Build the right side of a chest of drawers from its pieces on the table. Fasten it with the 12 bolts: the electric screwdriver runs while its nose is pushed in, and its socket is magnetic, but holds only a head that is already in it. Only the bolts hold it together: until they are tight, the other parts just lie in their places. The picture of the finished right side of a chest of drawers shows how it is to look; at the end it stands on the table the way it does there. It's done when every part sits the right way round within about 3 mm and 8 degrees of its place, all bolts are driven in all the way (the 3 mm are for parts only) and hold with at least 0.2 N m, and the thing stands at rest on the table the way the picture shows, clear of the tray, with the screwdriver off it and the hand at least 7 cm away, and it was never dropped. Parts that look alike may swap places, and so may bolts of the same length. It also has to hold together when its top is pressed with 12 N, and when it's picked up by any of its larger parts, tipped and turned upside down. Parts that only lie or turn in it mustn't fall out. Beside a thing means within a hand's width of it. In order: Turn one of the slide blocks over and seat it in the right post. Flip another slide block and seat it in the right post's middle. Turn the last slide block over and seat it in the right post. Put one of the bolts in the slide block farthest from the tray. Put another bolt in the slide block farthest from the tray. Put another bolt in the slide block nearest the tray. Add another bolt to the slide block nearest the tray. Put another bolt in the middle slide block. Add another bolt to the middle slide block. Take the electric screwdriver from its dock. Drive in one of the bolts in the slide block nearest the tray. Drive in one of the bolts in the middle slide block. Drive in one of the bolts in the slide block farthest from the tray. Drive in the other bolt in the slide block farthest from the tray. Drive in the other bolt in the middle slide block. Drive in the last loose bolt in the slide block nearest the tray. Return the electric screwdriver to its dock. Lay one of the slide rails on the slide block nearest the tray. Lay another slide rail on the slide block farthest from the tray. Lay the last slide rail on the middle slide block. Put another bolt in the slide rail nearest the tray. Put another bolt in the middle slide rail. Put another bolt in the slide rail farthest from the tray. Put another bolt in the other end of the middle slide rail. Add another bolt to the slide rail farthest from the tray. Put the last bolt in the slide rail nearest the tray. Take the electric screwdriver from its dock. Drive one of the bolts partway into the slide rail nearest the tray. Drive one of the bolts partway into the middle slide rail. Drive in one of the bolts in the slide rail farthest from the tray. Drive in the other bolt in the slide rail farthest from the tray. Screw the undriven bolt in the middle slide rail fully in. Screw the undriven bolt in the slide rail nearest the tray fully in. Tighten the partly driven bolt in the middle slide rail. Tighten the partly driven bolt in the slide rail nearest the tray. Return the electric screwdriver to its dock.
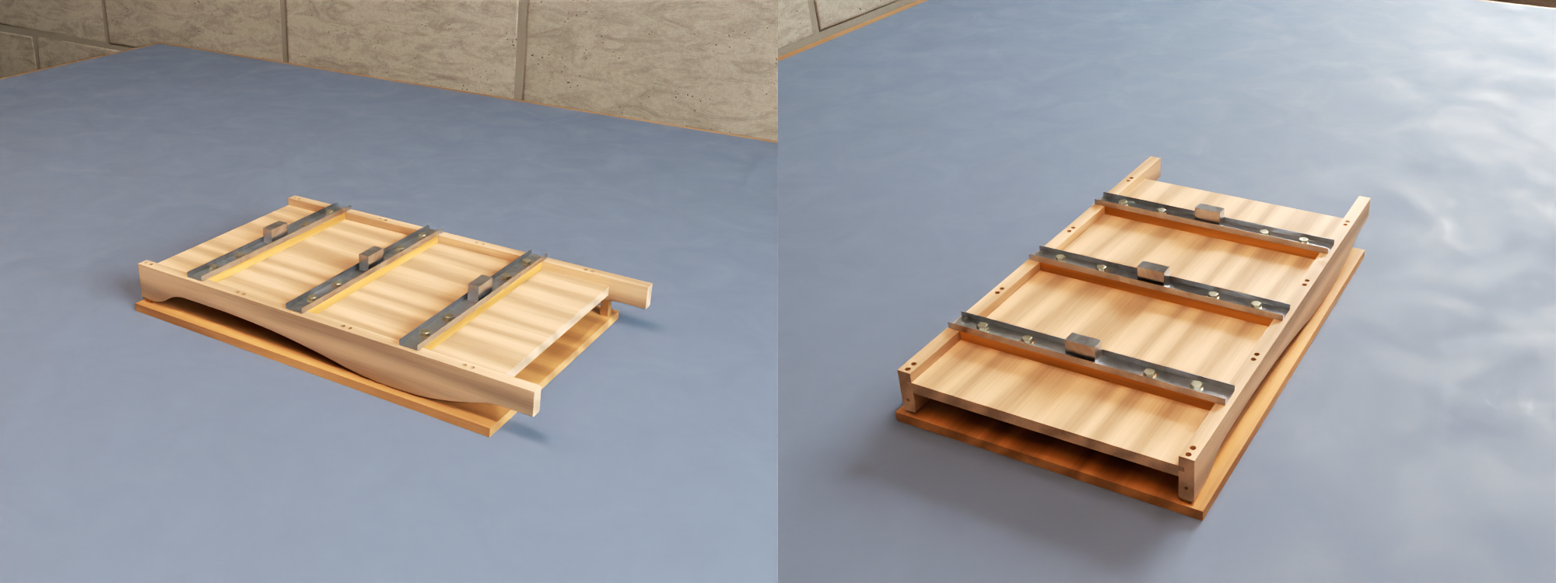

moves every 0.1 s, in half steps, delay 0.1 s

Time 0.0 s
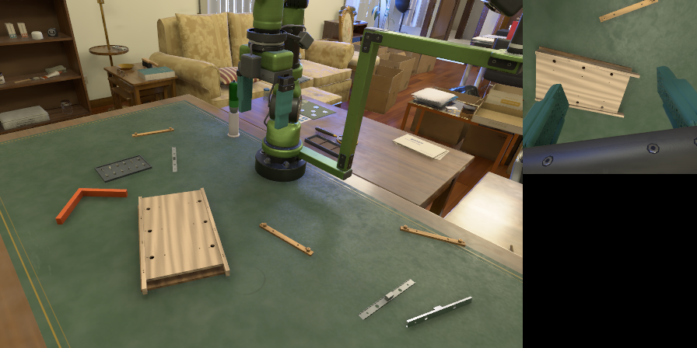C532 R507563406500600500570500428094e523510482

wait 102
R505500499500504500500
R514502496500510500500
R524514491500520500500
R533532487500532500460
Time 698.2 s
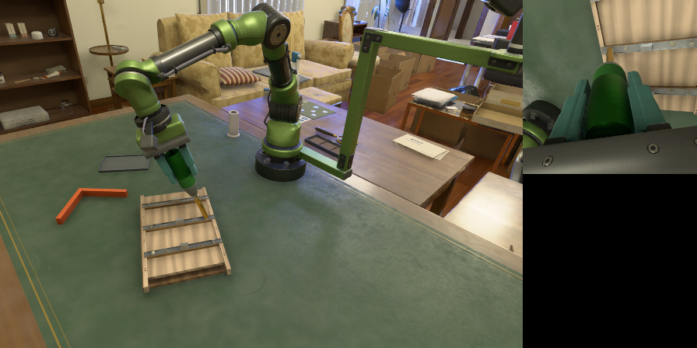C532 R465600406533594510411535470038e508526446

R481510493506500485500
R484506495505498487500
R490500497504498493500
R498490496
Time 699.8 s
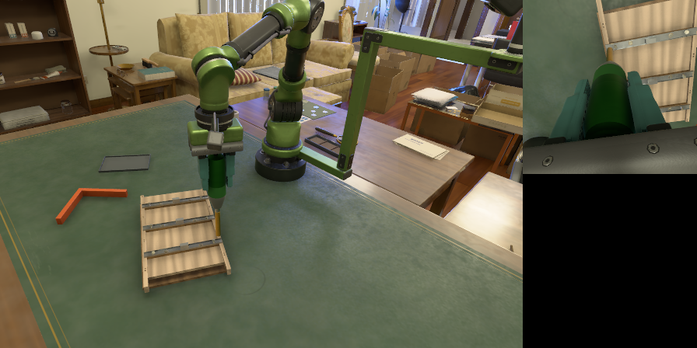C532 R486593390501600500405500468038e526519454

hold
hold
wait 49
R496500502497500501500
R490504506496500500500e488494512
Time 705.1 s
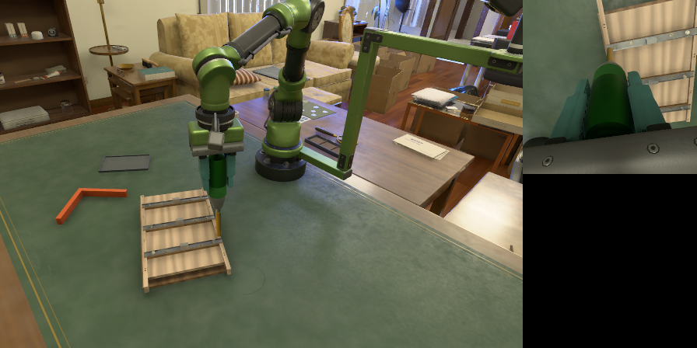C532 R486594390501600500405501468038e527519454

R485506505494500499500
R485508505493500500500
R491510504e489494510
R496510502497500501500
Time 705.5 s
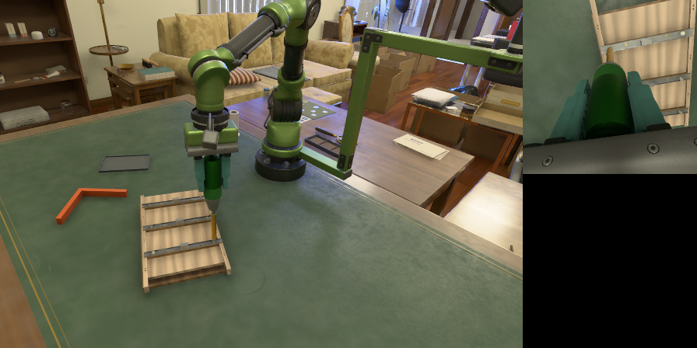C532 R483596392501600495405499468038e525518456

R499508502
R500506500
R499508502
R501510503
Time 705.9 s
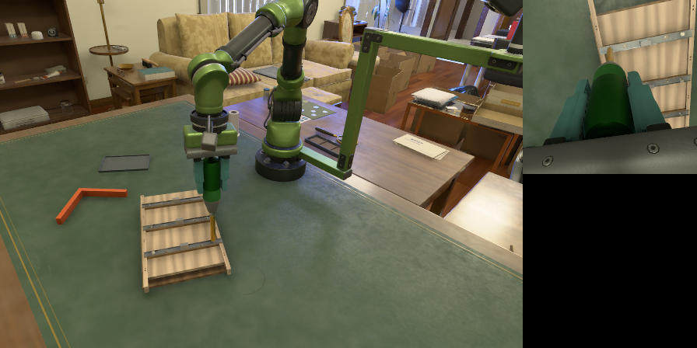C532 R483597392501600494405499468038e523517457

R501512503
R502514501
R500514500502500501500
R500510500504500500500
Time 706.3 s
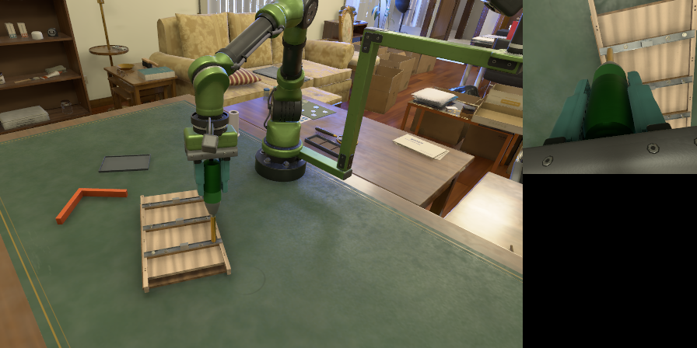C532 R483598392501600493405499468038e523517457

R501510498
R501510498506500501500
R502510497
R501510498506500501500
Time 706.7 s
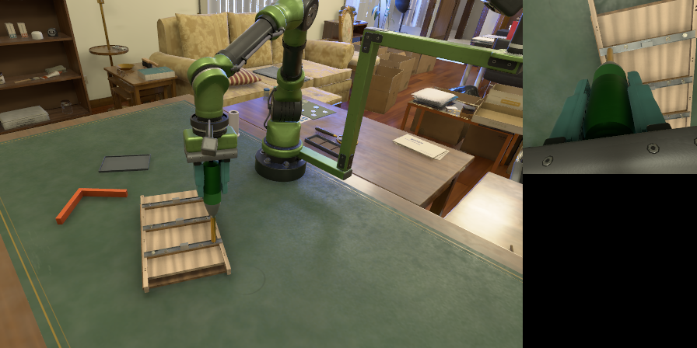C532 R483598391501600496405499468038e523518456

R499510497
R499512497504500500500
R501512498504500500500
R501510498
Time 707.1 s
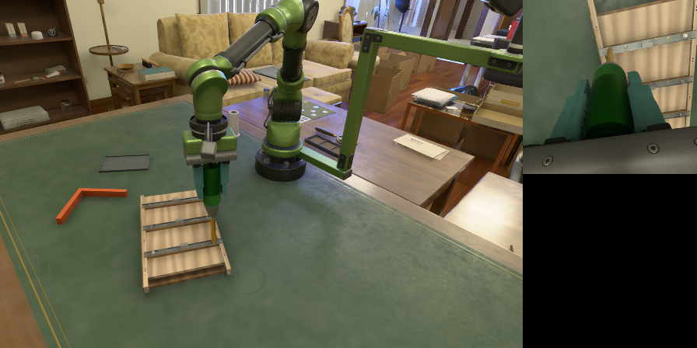C532 R483599390501600498405500468038e523519453

hold
R500510500502500501500
hold
hold
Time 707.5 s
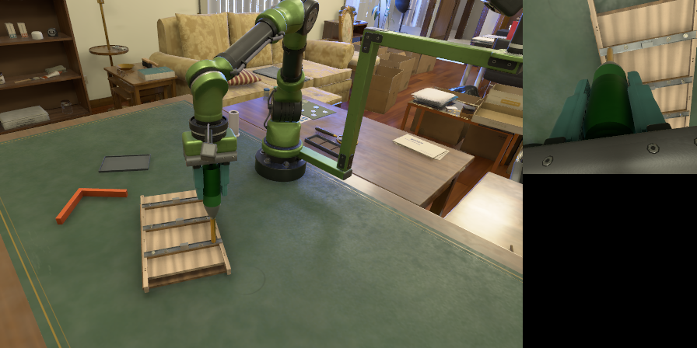C532 R483599390501600499405501468038e523519452

hold
hold
hold
hold
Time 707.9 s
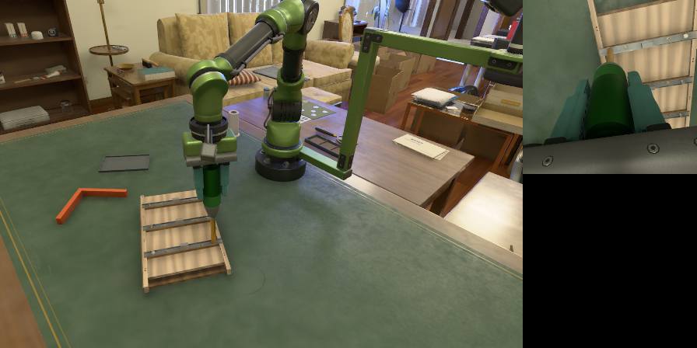C532 R483599390501600499405501468038e523520452

hold
hold
hold
R502510501
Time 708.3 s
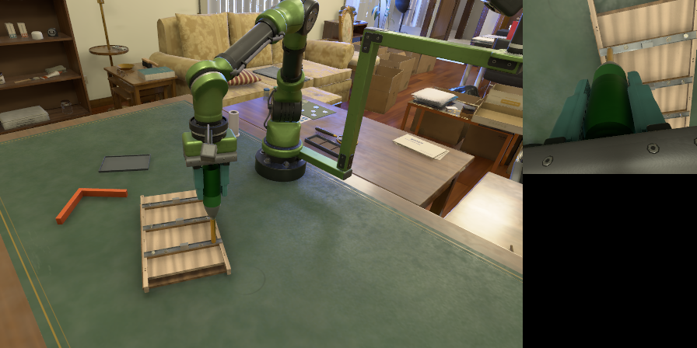C532 R483599390501600499405501468038e523520452

hold
hold
R500510500
hold
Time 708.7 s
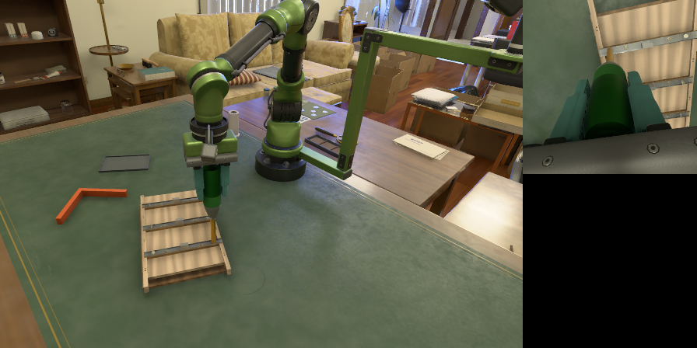C532 R483599390501600499405500468038e523520452

R501512503
hold
hold
hold
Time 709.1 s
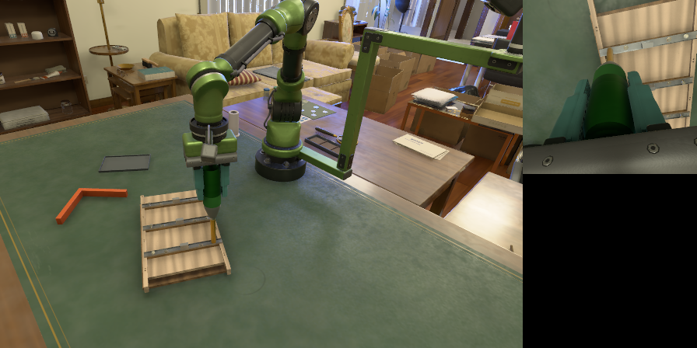C532 R483599390501600499405500468038e523519452

hold
hold
R500510500
hold
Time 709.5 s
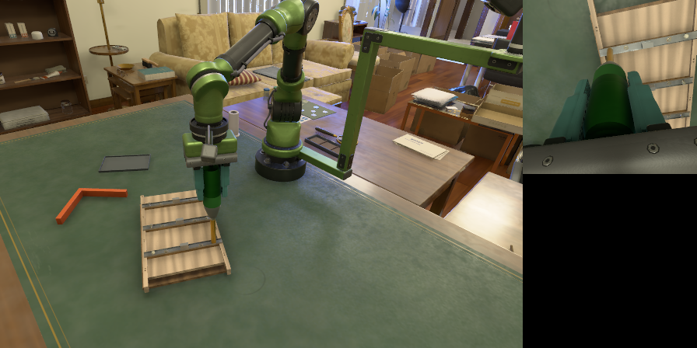C532 R483599390501600499405500468038e523519452

hold
hold
hold
hold
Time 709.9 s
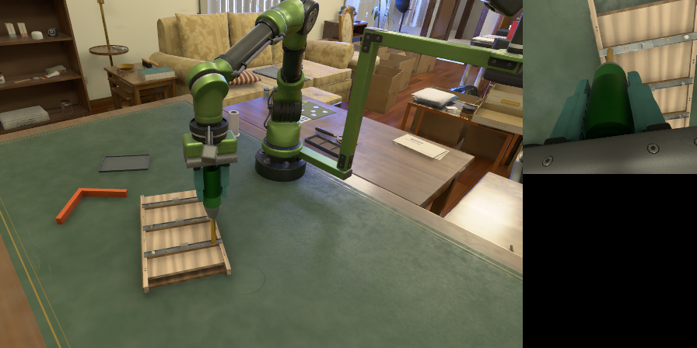C532 R483599390501600499406501467038e523520452

hold
hold
hold
hold
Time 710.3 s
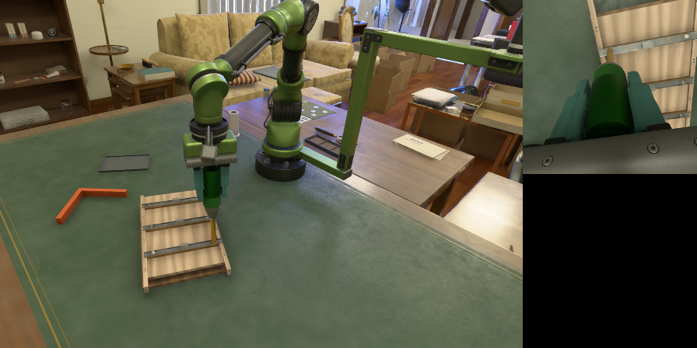C532 R483599390501600499405501468038e523520452

hold
hold
hold
hold
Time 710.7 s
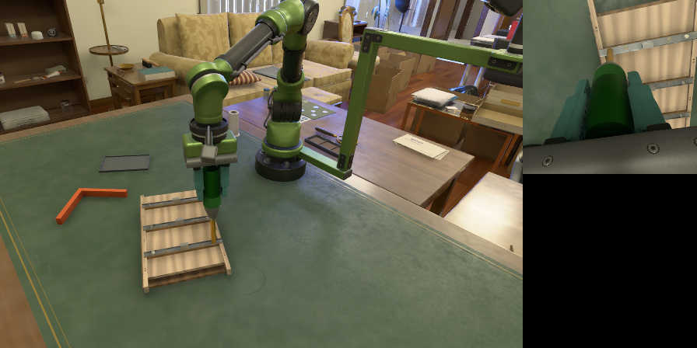C532 R483599390501600499405501468038e523520452

hold
hold
hold
hold
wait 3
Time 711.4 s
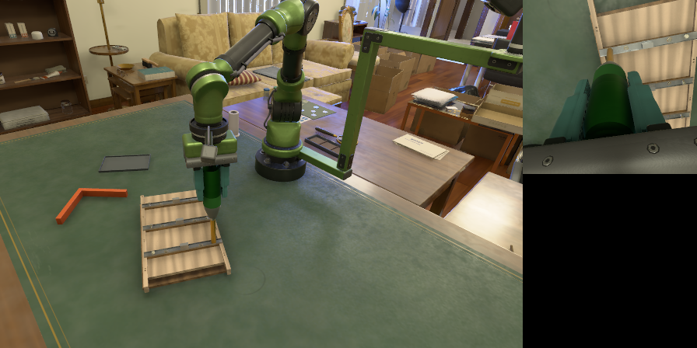C532 R483599390501600499405501468038e523520452

hold
hold
hold
hold
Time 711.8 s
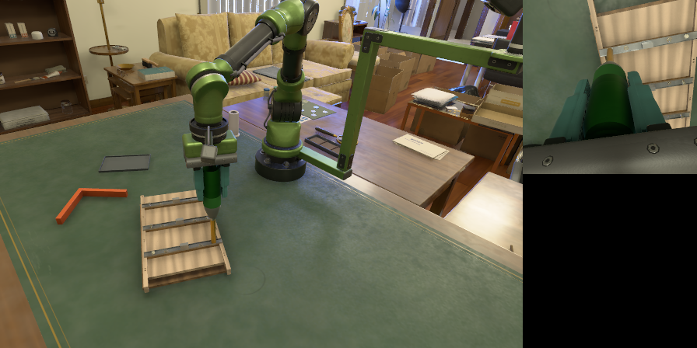C532 R483599390501600499405501468038e523520452

hold
hold
hold
hold
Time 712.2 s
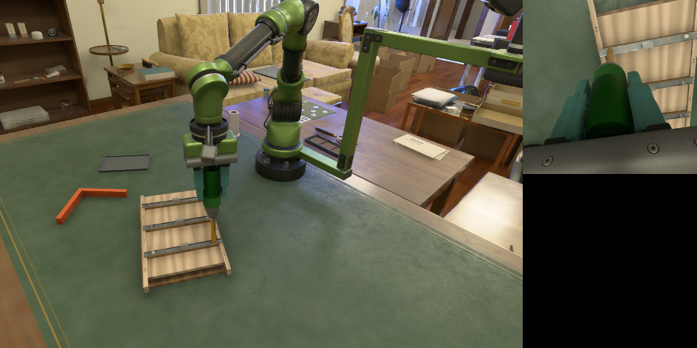C532 R483599390501600499405501468038e523520452

hold
hold
hold
hold
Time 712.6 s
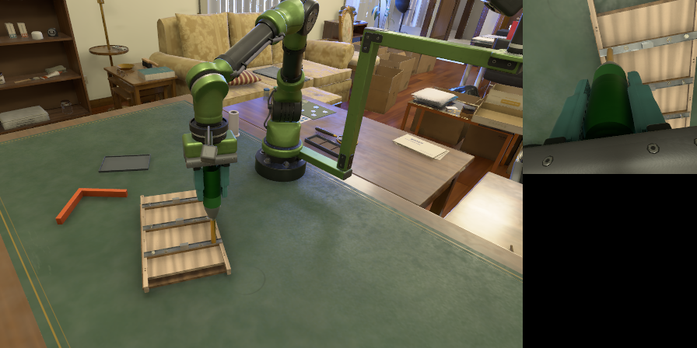C532 R483599390501600499405501468038e523520452

hold
hold
hold
hold
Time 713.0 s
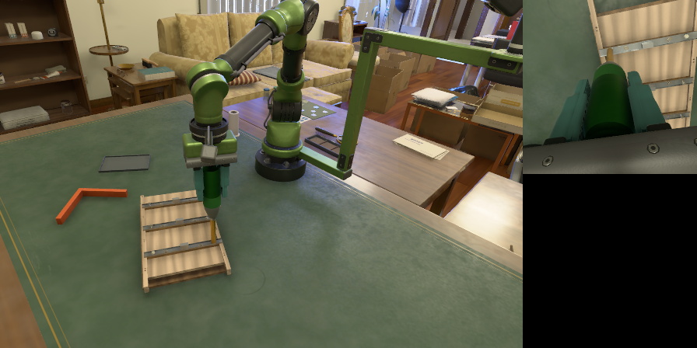C532 R483599390501600499405501468038e523520452

hold
hold
hold
hold
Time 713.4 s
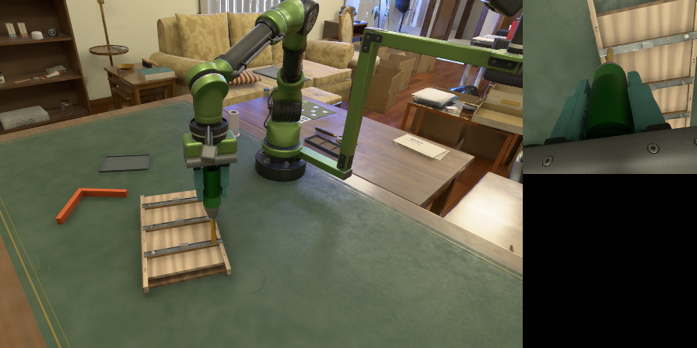C532 R483599390501600499405501468038e523520452

hold
hold
hold
hold
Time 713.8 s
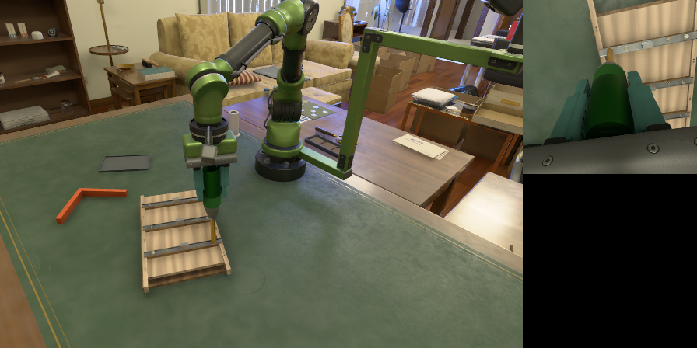C532 R483599390501600499405501468038e523520452

hold
hold
hold
hold
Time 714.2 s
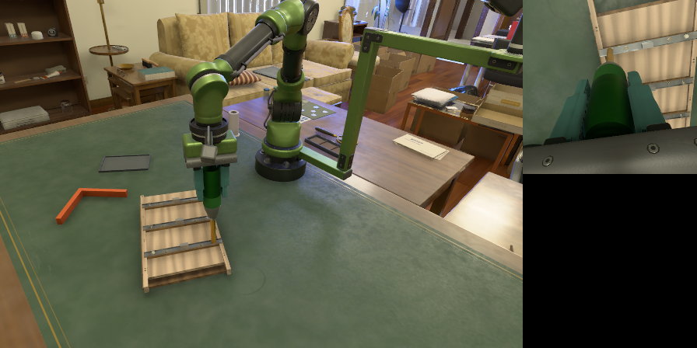C532 R483599390501600499405501468038e523520452

hold
hold
hold
hold
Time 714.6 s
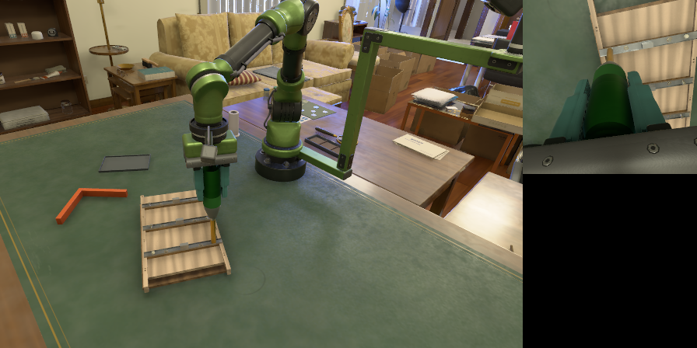C532 R483599390501600499405501468038e523520452

hold
hold
hold
hold
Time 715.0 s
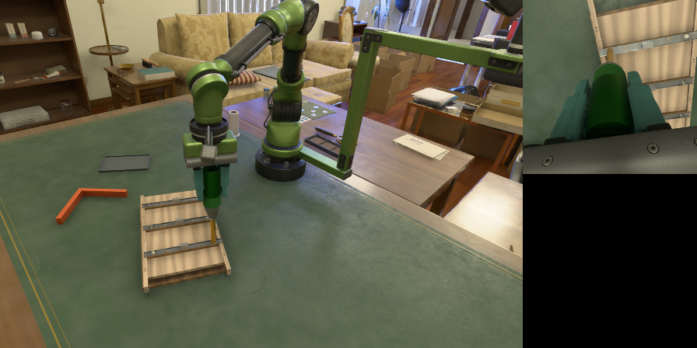C532 R483599390501600499405501468038e523520452

hold
hold
R496506500502500497500
R488504497503500490500
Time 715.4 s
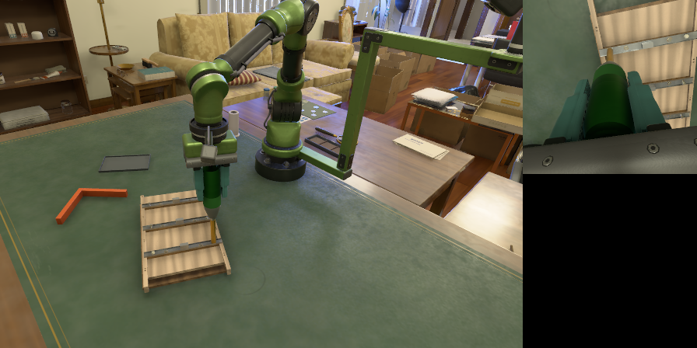C532 R483599390501600499405501468038e523520452

R484504495505500487500
R482506494506500485500
R476508493508500482500
R473508491508500479500
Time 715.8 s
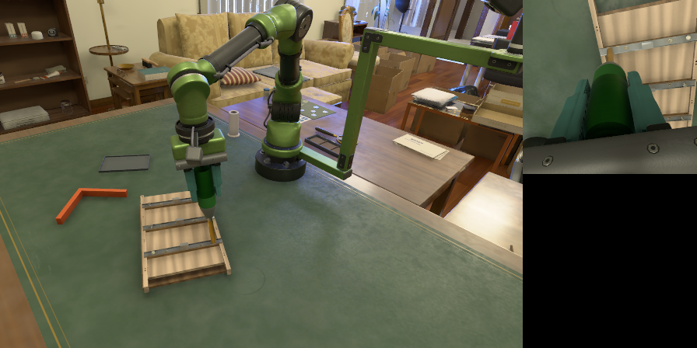C532 R480599388511599503406511468038e519523447

R473508491508500479500
R475510492508500479500
R475510492508500479500
R476510493507500481500
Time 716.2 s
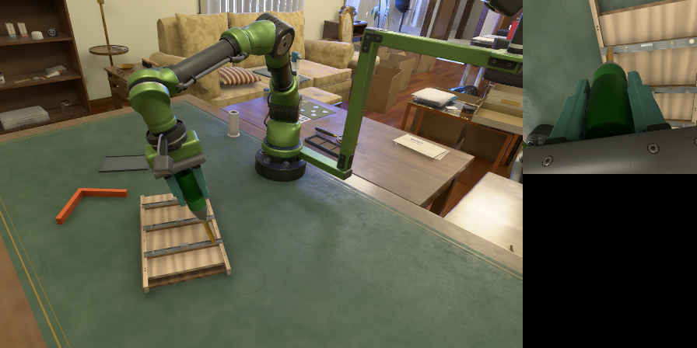C532 R474600386528596509409529469038e508531439

R476510493507500481500
R478510494507500481500
R484502495504500489500
R490492497502500497500
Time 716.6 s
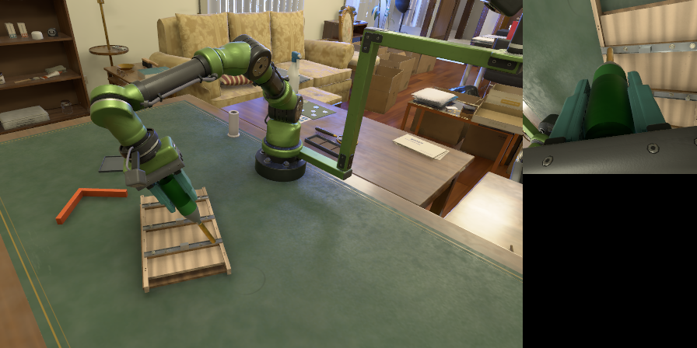C532 R469602385542589514415545471038e497542434

R489478496500500504500
R481470493496500511500
R469466489490500524500
R462470485487500539500
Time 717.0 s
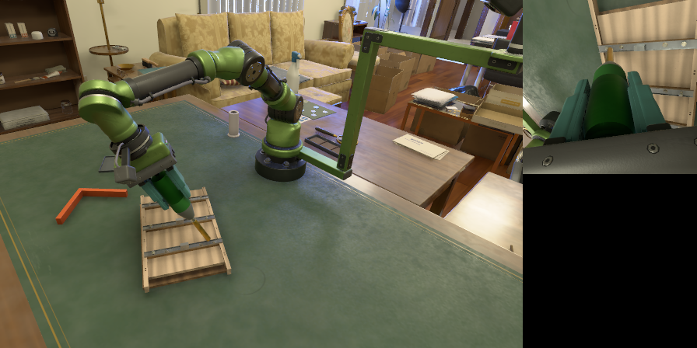C532 R466598384540591513414542470038e495543434

R461478484485500545500
R462486485485500542500
R470492487488500532500
R479498492492500521500
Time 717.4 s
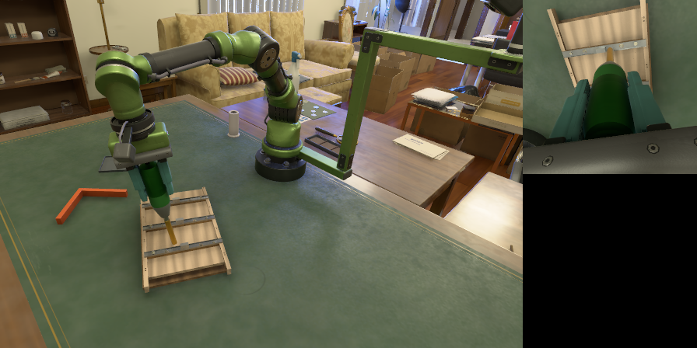C532 R457594381511599503406511468038e503535437

R490500497496500511500
hold
R500496500
hold
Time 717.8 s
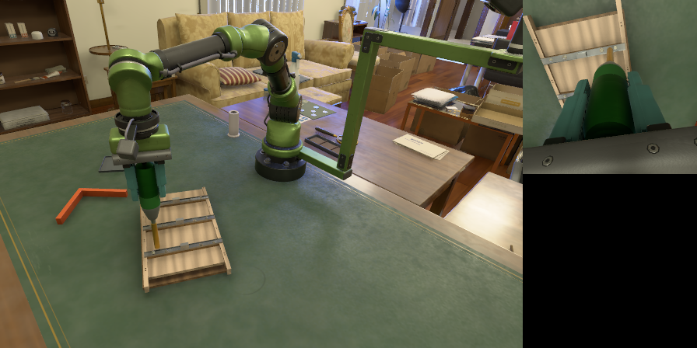C532 R455594379500600499405500467038e507533438

R500498500
hold
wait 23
R499500497503500502500
R497504489510500503500
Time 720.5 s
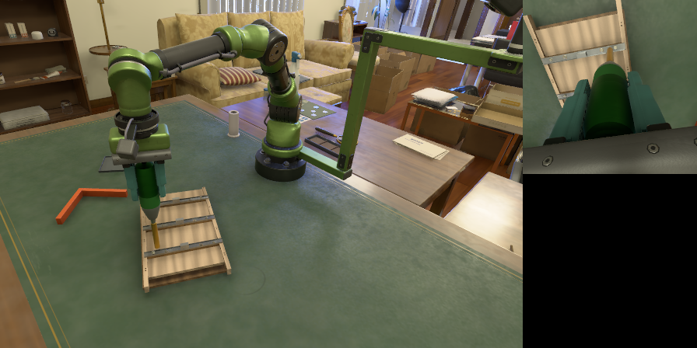C532 R455594379500600499405500467038e506533438

R496508484511500504500
R496512484510500506500
R497512489507500504500
R499510495503500502500
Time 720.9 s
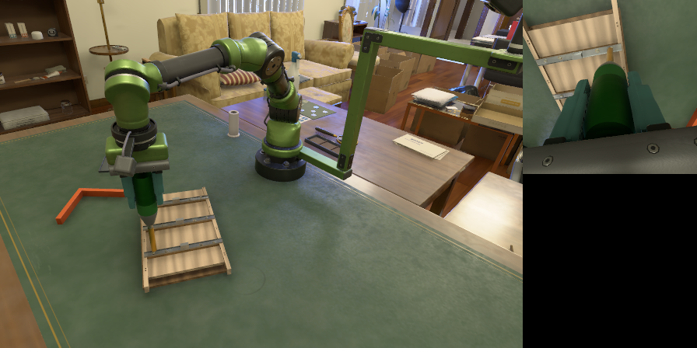C532 R454596376497600507406499467038e505539433

R500508500
R502506501
R501510503
R501512503
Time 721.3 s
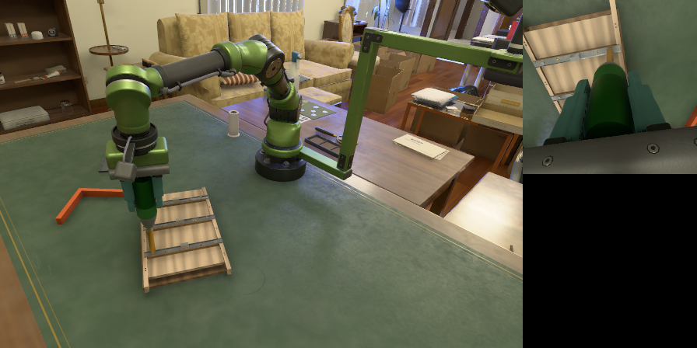C532 R454597376496600508405498467038e505540432

R501512503
R501514503
R500514504499500497500
R499512506497500498500
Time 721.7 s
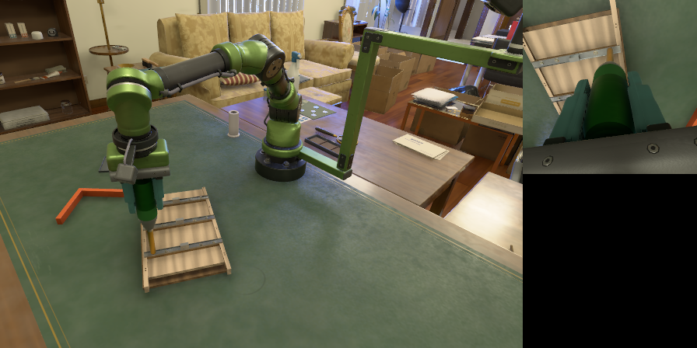C532 R454598376496600507406498467038e505540432

R498510508498500496500
R498510508498502496500
R498510508496502495500
R498510508495500497500
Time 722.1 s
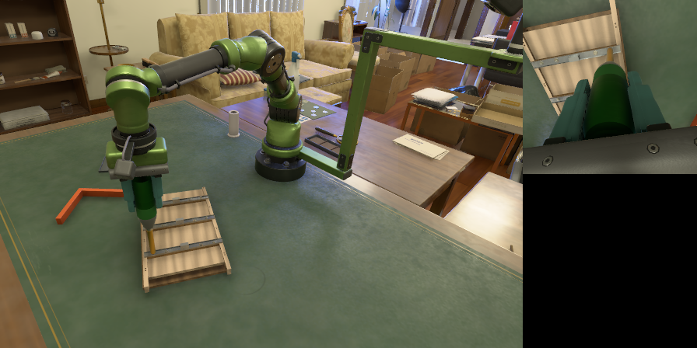C532 R453598377498600504405499468038e505538434

R498510508497500498500
R498510508498500496500
R498512508498500496500
R499512506
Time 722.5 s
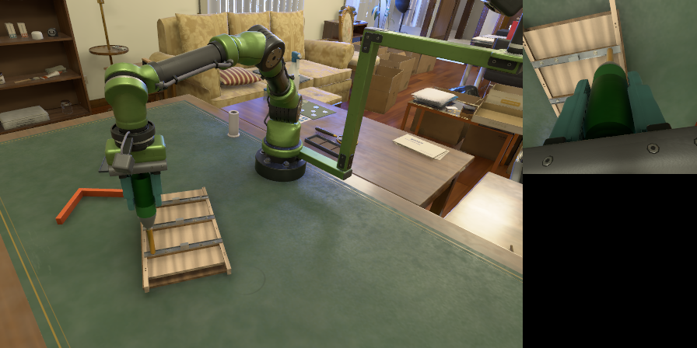C532 R452599379500600500405500467038e505536436

R500512504501500498500
hold
hold
hold
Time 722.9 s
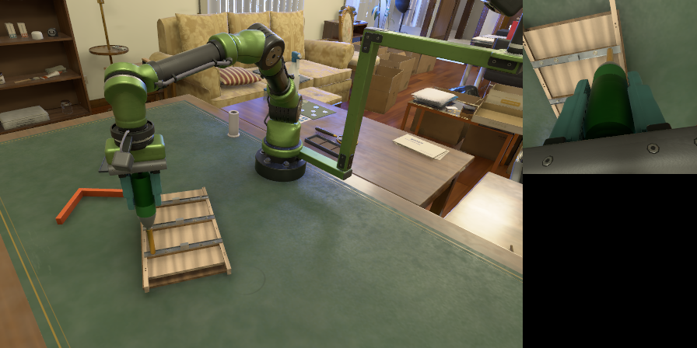C532 R452599379500600499405500467038e505535436

hold
hold
hold
hold
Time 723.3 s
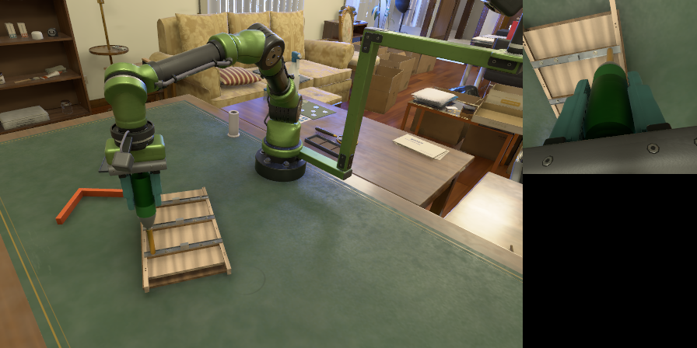C532 R452599379500600499405500467038e505535436

hold
hold
hold
hold
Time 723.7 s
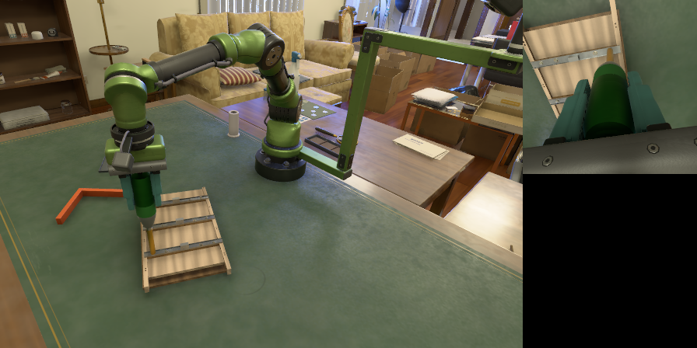C532 R452599379500600499405500467038e505535436

R501510503
hold
R501512503
hold
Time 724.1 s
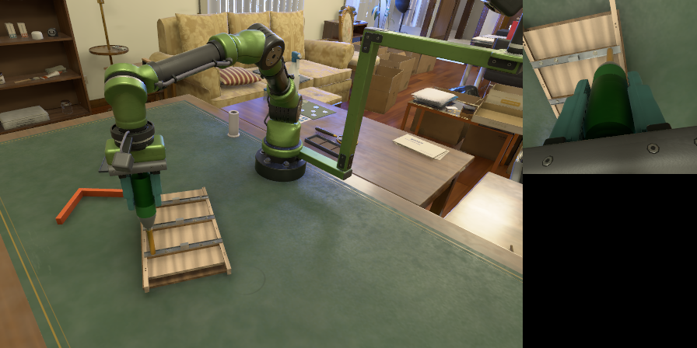C532 R452599379500600499405500467038e505535436

R501512503
hold
hold
hold
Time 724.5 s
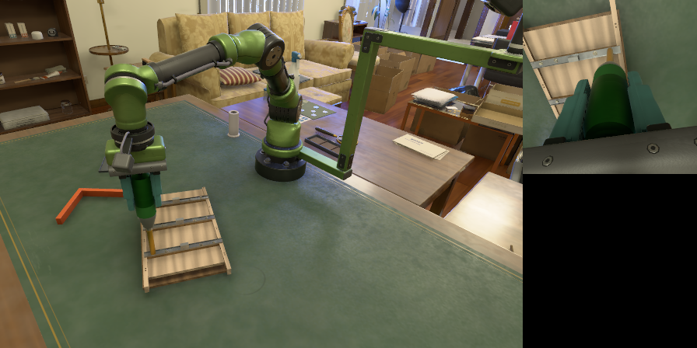C532 R452599379500600499405500467038e505535436

hold
hold
hold
hold
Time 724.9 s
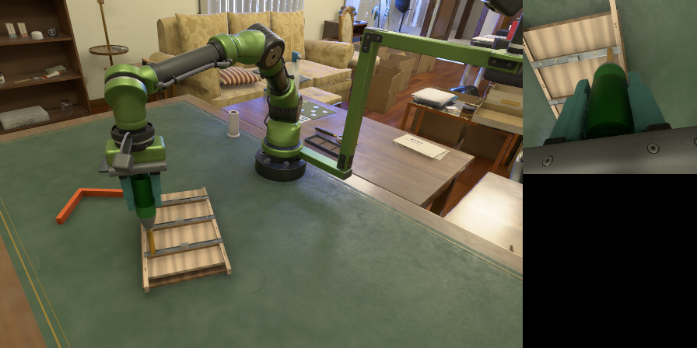C532 R452599379500600499405500467038e505535436

hold
hold
hold
hold
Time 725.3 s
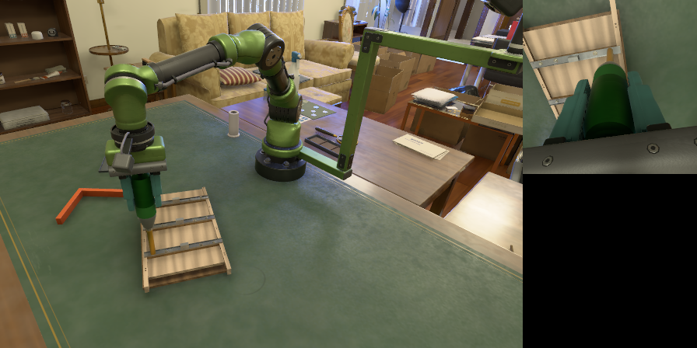C532 R452599379500600499406500467038e505535436

hold
hold
hold
hold
